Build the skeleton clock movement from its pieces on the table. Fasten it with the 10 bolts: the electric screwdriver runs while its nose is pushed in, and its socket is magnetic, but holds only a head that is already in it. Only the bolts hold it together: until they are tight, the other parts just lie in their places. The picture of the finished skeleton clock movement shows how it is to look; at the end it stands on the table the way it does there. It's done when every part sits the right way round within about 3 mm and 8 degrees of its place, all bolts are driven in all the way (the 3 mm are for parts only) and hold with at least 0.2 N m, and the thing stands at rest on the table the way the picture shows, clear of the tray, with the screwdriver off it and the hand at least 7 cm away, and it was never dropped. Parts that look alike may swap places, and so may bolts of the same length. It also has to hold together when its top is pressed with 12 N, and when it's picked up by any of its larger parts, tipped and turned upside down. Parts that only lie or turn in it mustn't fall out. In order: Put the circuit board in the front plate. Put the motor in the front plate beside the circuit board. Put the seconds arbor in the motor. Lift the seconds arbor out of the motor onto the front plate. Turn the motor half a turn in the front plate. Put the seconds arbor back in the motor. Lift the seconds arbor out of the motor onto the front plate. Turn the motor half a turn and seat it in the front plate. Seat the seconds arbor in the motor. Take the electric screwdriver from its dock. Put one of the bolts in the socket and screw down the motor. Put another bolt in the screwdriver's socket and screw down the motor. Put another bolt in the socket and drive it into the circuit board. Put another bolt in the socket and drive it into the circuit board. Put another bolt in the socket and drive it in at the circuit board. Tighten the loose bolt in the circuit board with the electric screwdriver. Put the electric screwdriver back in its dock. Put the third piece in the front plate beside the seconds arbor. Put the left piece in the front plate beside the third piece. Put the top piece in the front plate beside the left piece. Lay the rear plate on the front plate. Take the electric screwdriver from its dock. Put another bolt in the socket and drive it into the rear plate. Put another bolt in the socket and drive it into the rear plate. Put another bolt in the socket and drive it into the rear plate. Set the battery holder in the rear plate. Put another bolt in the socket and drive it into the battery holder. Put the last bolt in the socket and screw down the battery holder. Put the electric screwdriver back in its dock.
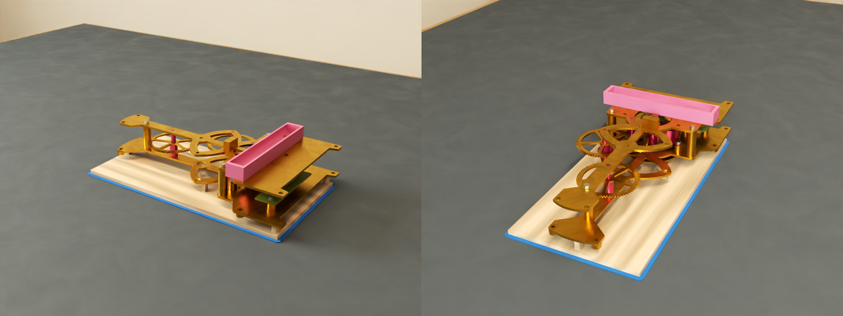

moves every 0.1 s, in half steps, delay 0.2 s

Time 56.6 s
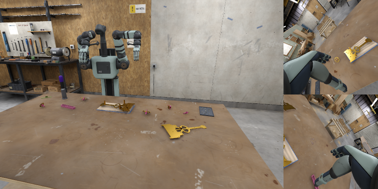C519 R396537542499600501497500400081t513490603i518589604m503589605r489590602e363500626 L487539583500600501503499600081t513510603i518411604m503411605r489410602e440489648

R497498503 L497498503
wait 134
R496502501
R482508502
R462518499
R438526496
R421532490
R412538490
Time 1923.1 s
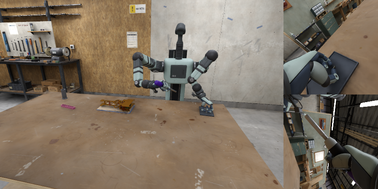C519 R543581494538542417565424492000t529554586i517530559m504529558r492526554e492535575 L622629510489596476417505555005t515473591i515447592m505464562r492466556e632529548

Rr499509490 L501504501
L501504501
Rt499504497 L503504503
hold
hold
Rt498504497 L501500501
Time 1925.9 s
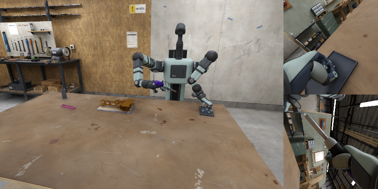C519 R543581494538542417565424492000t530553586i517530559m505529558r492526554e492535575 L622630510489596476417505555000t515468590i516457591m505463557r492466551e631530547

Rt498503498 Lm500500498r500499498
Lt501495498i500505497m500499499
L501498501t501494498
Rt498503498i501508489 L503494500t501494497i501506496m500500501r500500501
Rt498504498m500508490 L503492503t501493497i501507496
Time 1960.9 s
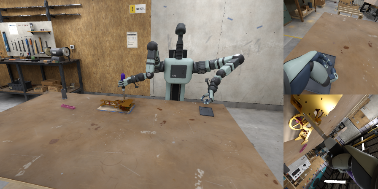C519 R451583547405512528473509404000t530553586i517530559m505530558r492527554e522514574 L615612520422562505475462589003t514471591i515449592m505463562r492466555e698539573

hold
hold
Rt499502499
hold
hold
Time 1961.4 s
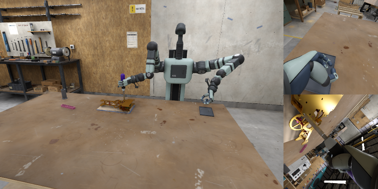C519 R451584547405512528473509404000t530553586i517530559m505530558r492527554e522514574 L615612520422562505475462589003t514471591i515449592m505463562r492466555e698539573

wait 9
Rm500508490
hold
hold
hold
hold
hold
hold
R500496503
hold
R500496503
R500496506
hold
hold
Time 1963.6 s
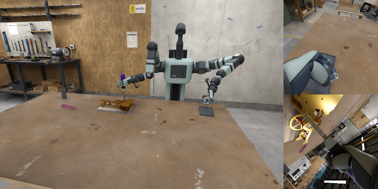C519 R451584547405512528473509404000t530553586i517530559m504529558r492527554e522514574 L614612520422562505475462589003t514471591i515449592m505463562r492466555e698539573

R500502503
hold
hold
hold
Rm500508491
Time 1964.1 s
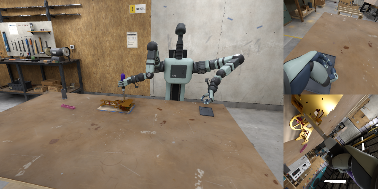C519 R451584548405513528473509404000t530553586i517530559m505530558r492527554e522514574 L615612520422562505475462589003t514471591i515449592m505463562r492466555e698539573

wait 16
Rm501508491
hold
hold
hold
R500498503
R499496504
hold
R499496501
Rm500508491
R500498503
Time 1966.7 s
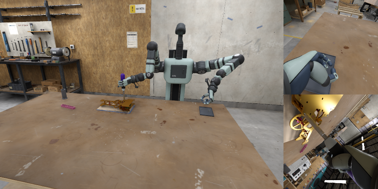C519 R451584548405513528472509404000t530553586i517530559m505530558r492527554e522514574 L614612520422562505475462589003t514471591i515449592m505463562r492466555e698539573

hold
hold
R500500503
Rm499508490
hold
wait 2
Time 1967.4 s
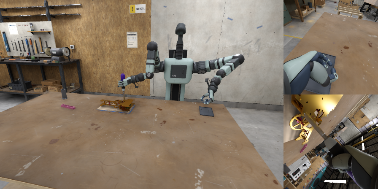C519 R451584548405513528472509404000t530553586i517530559m504529558r492527554e522514574 L615612520422562505475462589003t514471591i515449592m505463562r492466555e698539573

hold
hold
Rm501508491
hold
hold
hold
hold
hold
Ri501508489
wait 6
Rt499503499
hold
Rt498503499
hold
Rt499502499
hold
Rt500501499
hold
Rm500508490
Rt499502499
hold
Rt499503499
Rt499503498
hold
hold
R500496503t498503498
R499496504i502508489
R497494506t499502499
R497494506
Rt500501500
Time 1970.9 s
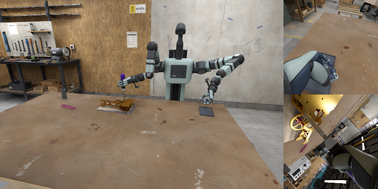C519 R450584548405513528472509404000t529554586i517530559m505529558r492527554e521514575 L614612520422562505475462589003t514471591i515449592m505463562r492466555e698539573

R499500504m500508491
hold
R499502504
hold
Ri501508489
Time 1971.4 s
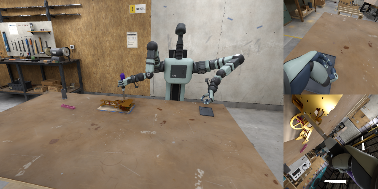C519 R450584548405513528472508404000t530553587i517530559m505530558r492527554e521514575 L615612520422562505475462589003t514471591i515449592m505463562r492466555e698539573

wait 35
Rm500508490
R500498503
R500496503
R501496501r499509489
R501496499
R501498499
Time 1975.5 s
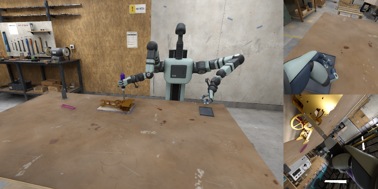C519 R450583548405513529472509404000t530553587i517530559m505529558r492527554e521514575 L614612520422562505475462589003t514471591i515449592m505463562r492466555e698539573

R500500500
R500502500
hold
R501502501i501508489
hold
hold
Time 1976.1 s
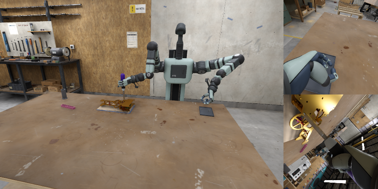C519 R451584548405512528472509404000t530553587i516530559m504529558r492527554e522514574 L615612520422562505475462589003t514471591i515449592m505463562r492466555e698539573

Rt499502498
Rt498503498
R499500501500500500500
hold
Rt499502499
Rt500501499
hold
Rm501508491
R500498503t499502499
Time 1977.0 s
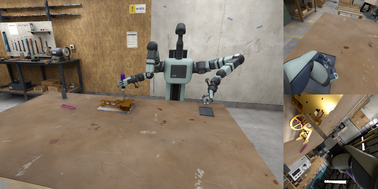C519 R451584548405513528473509404000t529553586i516530559m505529558r492526554e522514574 L615612520422562505475462589003t514471591i515449592m505463562r492466555e698539573

hold
Rt499503499
Rt499502500r500509490
hold
Rt499502499
Rm500508491
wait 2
R501498501
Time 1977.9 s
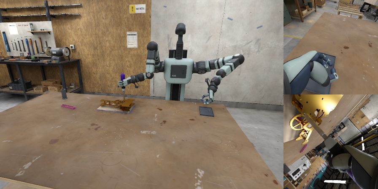C519 R451584548405512528473509404000t529553587i516530559m505530558r493527554e522514574 L615612520422562505475462589003t514471591i515449592m505463562r492466555e698539573

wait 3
Rr499509489
Ri502508489
Rm499508491
hold
hold
R501500501t499502499
hold
Rm501508491
hold
R499502501
hold
Ri501508489
hold
hold
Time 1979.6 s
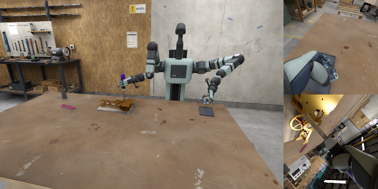C519 R451584548405512528473509404000t529553587i516530559m505530558r492527554e522514574 L615612520422562505475462589003t514471591i515449592m505463562r492466555e698539573

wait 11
Rm500508490
hold
hold
hold
R501504501
R501506501
R500506500
R499506501
R499506501
R499508501
